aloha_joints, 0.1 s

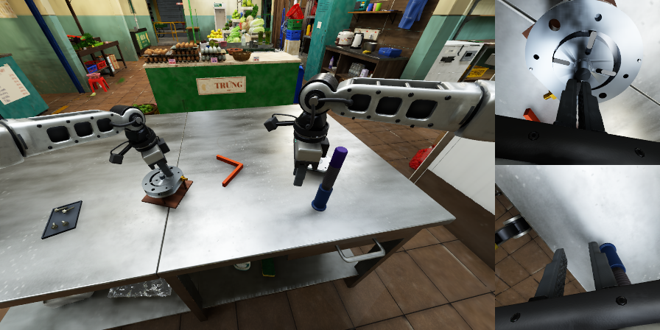R joints 98 34 -97 97 -84 86 -18, 460 -130 172, 0 0 -100, 98 -17 0, 28. L joints 89 43 -103 70 -80 67 -33, 570 270 89, 13 -16 -98, 85 53 2, 5. Torso joints 368. Base. Head 0 40. Camera 125 0 491, 77 0 -64, 0 -100 0
[1.562, 0.744, -1.802, 1.214, -1.405, 1.164, -0.576, 0.04, 1.714, 0.598, -1.699, 1.686, -1.465, 1.508, -0.318, 0.26, 0.368, 0.000, 0.000, 0.000, 0.002, 0.699]

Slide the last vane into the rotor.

[1.580, 0.667, -1.833, 1.145, -1.424, 1.251, -0.556, 0.00, 1.714, 0.598, -1.699, 1.687, -1.465, 1.509, -0.317, 0.26, 0.368, 0.000, 0.000, 0.000, 0.002, 0.699]
